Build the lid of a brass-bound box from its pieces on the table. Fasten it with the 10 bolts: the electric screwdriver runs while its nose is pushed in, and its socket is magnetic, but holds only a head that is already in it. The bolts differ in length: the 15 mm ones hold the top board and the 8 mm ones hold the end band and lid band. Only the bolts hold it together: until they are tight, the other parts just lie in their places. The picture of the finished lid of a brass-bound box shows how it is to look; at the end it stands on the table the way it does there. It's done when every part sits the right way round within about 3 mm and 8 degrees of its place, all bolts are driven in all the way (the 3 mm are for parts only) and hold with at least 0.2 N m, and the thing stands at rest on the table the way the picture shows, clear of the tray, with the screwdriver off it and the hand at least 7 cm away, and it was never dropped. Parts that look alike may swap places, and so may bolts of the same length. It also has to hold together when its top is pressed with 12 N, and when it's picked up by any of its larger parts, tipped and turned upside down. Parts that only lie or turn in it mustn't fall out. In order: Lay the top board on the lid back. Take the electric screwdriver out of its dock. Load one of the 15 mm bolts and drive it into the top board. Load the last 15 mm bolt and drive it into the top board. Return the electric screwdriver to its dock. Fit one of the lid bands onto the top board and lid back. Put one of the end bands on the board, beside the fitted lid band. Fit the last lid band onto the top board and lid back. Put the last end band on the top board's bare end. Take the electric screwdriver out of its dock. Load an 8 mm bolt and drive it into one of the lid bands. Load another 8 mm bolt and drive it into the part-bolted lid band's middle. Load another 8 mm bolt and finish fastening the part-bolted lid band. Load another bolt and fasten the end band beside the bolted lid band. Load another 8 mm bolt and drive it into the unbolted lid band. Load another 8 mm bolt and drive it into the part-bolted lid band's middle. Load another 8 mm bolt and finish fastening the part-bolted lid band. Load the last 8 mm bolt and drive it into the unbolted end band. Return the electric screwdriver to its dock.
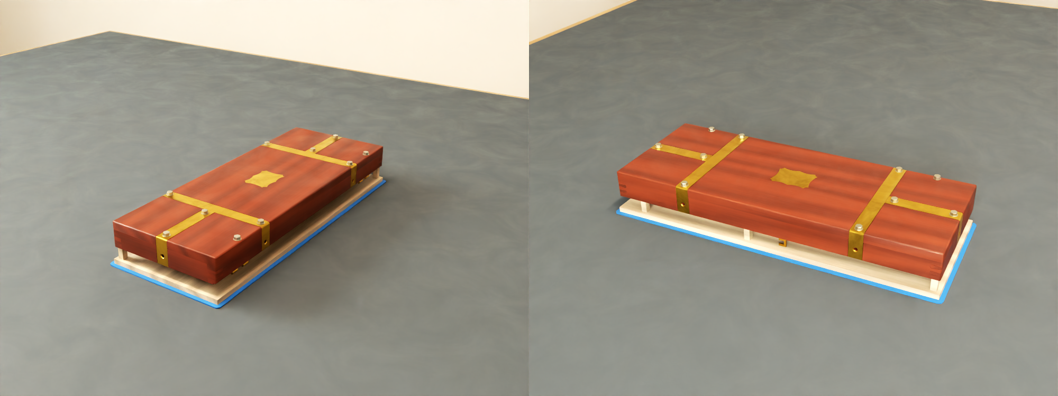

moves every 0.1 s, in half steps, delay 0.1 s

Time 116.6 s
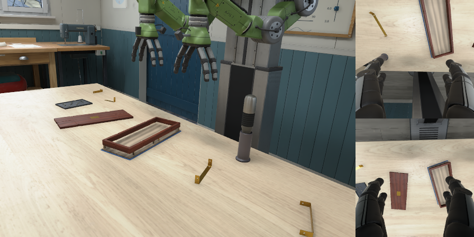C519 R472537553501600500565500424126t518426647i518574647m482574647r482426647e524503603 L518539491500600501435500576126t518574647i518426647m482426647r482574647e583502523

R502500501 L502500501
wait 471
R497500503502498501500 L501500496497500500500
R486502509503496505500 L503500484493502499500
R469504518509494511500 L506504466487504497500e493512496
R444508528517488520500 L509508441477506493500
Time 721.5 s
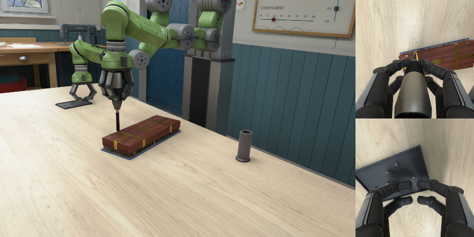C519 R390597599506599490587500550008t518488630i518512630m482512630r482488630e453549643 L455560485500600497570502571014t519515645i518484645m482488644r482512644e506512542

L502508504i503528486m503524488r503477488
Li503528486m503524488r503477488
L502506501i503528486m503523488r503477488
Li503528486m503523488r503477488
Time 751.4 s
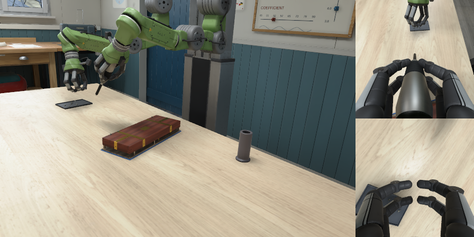C519 R391579574520593469487471405008t518488630i518512630m482512630r482488630e443529635 L439548520455577546573502568013t519514645i518485645m482488644r482512644e515513550

R464498530507436535500 L560490422479498487500i508527486m508523487r508477487
R468506531510436535500 L560496422479498487500i508527486m508523488r508477488
R468516531512436532500 L560496422479498490500i508527486m508523487r508477487
R468532531514434530500e501520498 L562498422479498490500i508527486m508523487r508477487
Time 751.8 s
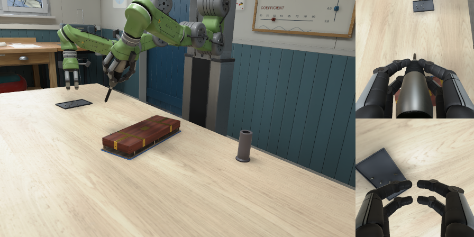C519 R383579581507598480539479410008t518488630i518512630m482512630r482488630e443533634 L452547503462586533573506568013t519514645i518485645m482488644r482512644e517509545

R469550529516438527500 L560504425481498489500i508527486m508523487r508477487
R472562529516442524500 L560510428481498489500i508527487m508523488r508477488
R478558523511456518500 L555516431479498490500i508527487m508523488r508477488
R487550515507472514500 L549520437482498490500i508527486m508523487r508477487
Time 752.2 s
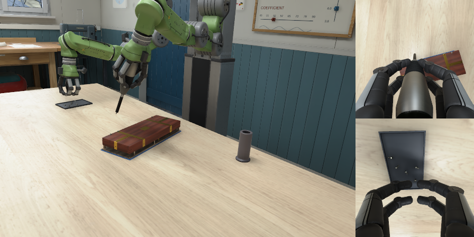C519 R375589587494599492578500437008t518488630i518512630m482512630r482488630e444538634 L464549485468592520572510568013t519514645i518485645m482488644r482512644e519509539

R495532509503486508500 L540524447485498493500i508527486m508523487r508477487
R502516504 L530526462488498495500i508527486m508523487r508477487
R502504501 L518524479493498496500i508527487m508523488r508477488
L508520491494500498500i508527486m508523488r508477488
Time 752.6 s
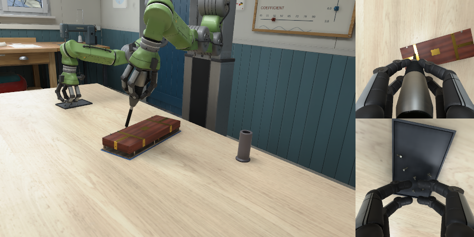C519 R373597589489599494586506449008t518488630i518512630m482512630r482488630e445542635 L473555473473596511572513568013t519514645i518485645m482488644r482512644e520514535

L503514497i508527487m508523488r508477488
L500508503i508527486m508523487r508477487
L500500503i508527486m508523487r508477487
Li508527486m508522488r508477488
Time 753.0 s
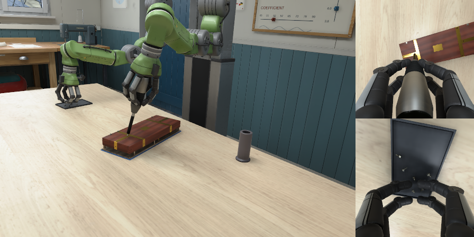C519 R373597589489599494585506448008t518488630i518512630m482512630r482488630e445542635 L474559472474596508572514568013t519514645i518485645m482488644r482512644e521516535

Li508527486m508522488r508477488
Li508527486m508522488r508477488
Li508527487m508523488r508477488
Li508527487m508523488r508477488
Li508527486m508522487r508477487
Li508527486m508522488r508477488
Li508527486m508522488r508477488
Li508527486m508522488r508477488
Li508527486m508522488r508477488
Li508527486m508522488r508477488
Li508527486m508522488r508477488
Li508527486m508522488r508477488
Li508527486m508522488r508477488
Li508527486m508522488r508477488
Li508527486m508522488r508477488
Li508527486m508522488r508477488
Li508527486m508522488r508477488
Li508527486m508522488r508477488
Li508527486m508522488r508477488
Li508527486m508522488r508477488
Lt497481490i508527486m508522488r508477488
Li508527486m508522488r508477488
Li508527486m508522488r508477488
Li508527486m508522488r508477488
Li508527486m508522488r508477488
Li508527486m508522488r508477488
Li508527486m508522488r508477488
Li508527486m508522488r508477488
Li508527486m508522488r508477488
Li508527486m508522488r508477488
Li508527486m508522488r508477488
Li508527486m508522488r508477488
Li508527486m508522488r508477488
Li508527486m508522488r508477488
L500496506i508527486m508522488r508477488
Li508527486m508522488r508477488
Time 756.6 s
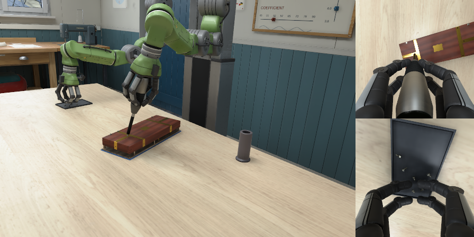C519 R373597589489599494585506448008t518488630i518512630m482512630r482488630e445542635 L474559472474596508572514568013t519514645i518485645m482488644r482512644e521516535

L499498504i508527486m508522488r508477487
L500500503i508527486m508522488r508477487
Li508527486m508522488r508477488
L503500503i508527486m508522488r508477488
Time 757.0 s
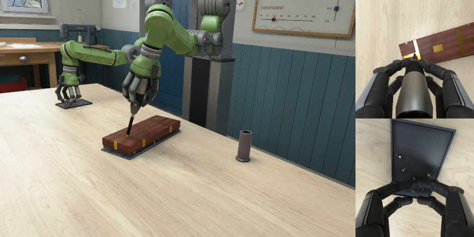C519 R373597589489599494585506448008t518488630i518512630m482512630r482488630e445542635 L474560472474596508572514568013t519514645i518485645m482488644r482512644e520517535

Li508527486m508522488r508477488
L503498503i508527486m508522488r508477488
L504496501i508527486m508522488r508477488
L499494504498500496500i508527486m508522488r508477488
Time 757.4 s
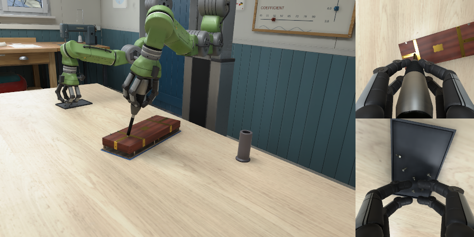C519 R373597589489599494585506448008t518488630i518512630m482512630r482488630e445542635 L474560472474596508572514568013t519514645i518485645m482488644r482512644e521517535

L485492508496500486500i508527486m508522488r508477487
L474490512493500478500i508527486m508522488r508477487
R500500503 L468490512493500475500i508527486m508522488r508477487
L468492515493500475500i508527486m508522488r508477487
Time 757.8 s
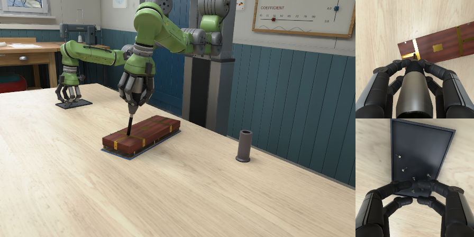C519 R373597589489599494585506448008t518488630i518512630m482512630r482488630e445542635 L471560473485599505574508567013t519514645i518485645m482488644r482512644e517516536

L470492514493500478500i508527486m508522488r508477487
L480494511493500483500i508527486m508522488r508477488
L492494506i508527486m508522488r508477488
Li508527486m508522488r508477488
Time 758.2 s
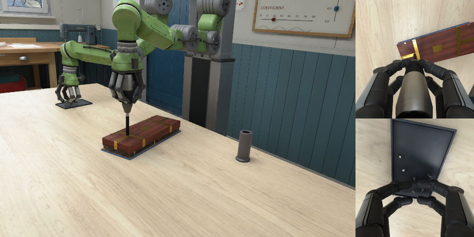C519 R373597589489599494585506448008t518488630i518512630m482512630r482488630e445542635 L465559475500600500574500567013t519514645i518485645m482488644r482512644e509513536

Li508527486m508522488r508477488
Li508527486m508522488r508477488
Li508527486m508522488r508477488
Li508527486m508522488r508477488
Li508527486m508522488r508477488
Li508527486m508522488r508477488
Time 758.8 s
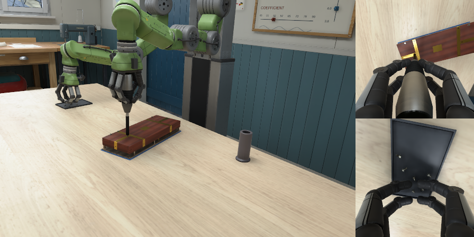C519 R373597589489599494585506448008t518488630i518512630m482512630r482488630e445542635 L465559475500600500574500567013t519514645i518485645m482488644r482512644e509513536

Li508527486m508522488r508477488
Li508527486m508522488r508477488
Li508527486m508522488r508477488
Li508527486m508522488r508477488
Li508527486m508522488r508477488
Li508527486m508522488r508477488
Li508527486m508522488r508477488
Li508527486m508522488r508477488
Li508527486m508522488r508477488
Li508527486m508522488r508477488
Li508527486m508522488r508477488
Li508527486m508522488r508477488
Li508527486m508522488r508477488
Li508527486m508522488r508477488
Li508527486m508522488r508477488
Li508527486m508522488r508477488
Li508527486m508522488r508477488
Li508527486m508522488r508477488
Li508527486m508522488r508477488
Li508527486m508522488r508477488
Li508527486m508522488r508477488
Li508527486m508522488r508477488
Li508527486m508522488r508477488
Li508527486m508522488r508477488
Li508527486m508522488r508477488
Li508527486m508522488r508477488
Li508527486m508522488r508477488
Li508527486m508522488r508477488
Li508527486m508522488r508477488
L502498501i508527486m508522488r508477488
L502502501i508527486m508522488r508477488
L502506501i508527486m508522488r508477488
L502508501i508527486m508522488r508477488
L502508501i508527486m508522488r508477488
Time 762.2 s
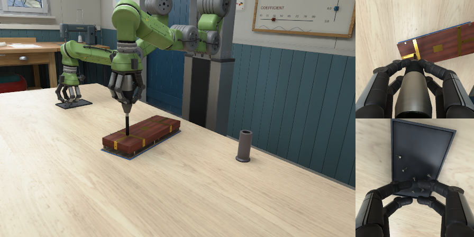C519 R373597589489599494585506448008t518488630i518512630m482512630r482488630e445542635 L465560475499600500574500567013t519514645i518485645m482488644r482512644e509513536

Li508527486m508522488r508477488
L502506501i508527486m508522488r508477488
L502508501i508527486m508522489r508478488
L503506503i508527486m508522489r508478488
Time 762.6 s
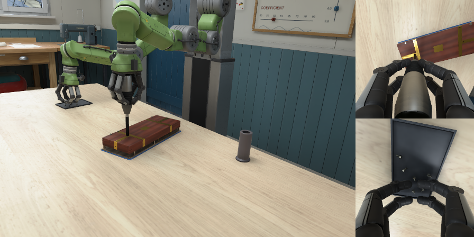C519 R373597589489599494585506448008t518488630i518512630m482512630r482488630e445542635 L465560474499600500574500567013t519514645i518485645m482488644r482511644e509513536

Li508527486m508522489r508478488
L505506504i508527486m508522488r508478488
L502506504i508527486m508522489r508478488
Li508527486m508522489r508478488
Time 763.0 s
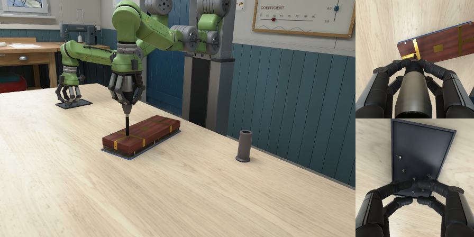C519 R373597589489599494585506448008t518488630i518512630m482512630r482488630e445542635 L465560475499600500574501567013t519514645i518485645m482488644r482511644e509514536

Li508527486m508522489r508478488
L500508503i508527486m508522489r508478488
Li508527486m508522489r508478488
L502506501i508527486m508522489r508478489
